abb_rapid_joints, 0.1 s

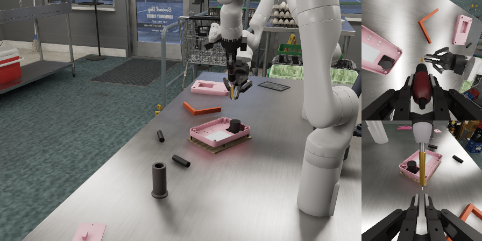R joints -50 51 -39 125 -39 37 144, 386 -210 109, 1 81 -58, 100 0 2, 10. L joints 45 20 5 98 -30 46 -29, 383 -91 257, 2 -46 -89, 12 -88 46, 29. Camera 152 1186 579, 29 -87 -39, -95 -32 0
T_ROB_R: MoveAbsJ [-49.5,50.8,-39.0,125.0,-38.7,37.1,144.4], vmax, fine, tool0;
T_ROB_R: g_MoveTo 10.0;
T_ROB_L: MoveAbsJ [45.0,20.2,5.0,98.3,-30.3,46.2,-29.4], vmax, fine, tool0;
T_ROB_L: g_MoveTo 29.2;

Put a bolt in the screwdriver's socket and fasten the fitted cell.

T_ROB_R: MoveAbsJ [-51.6,48.1,-37.7,123.2,-36.3,42.4,142.6], vmax, fine, tool0;
T_ROB_L: MoveAbsJ [48.1,19.7,7.6,95.5,-23.5,51.6,-35.8], vmax, fine, tool0;
T_ROB_L: g_MoveTo 0.0;
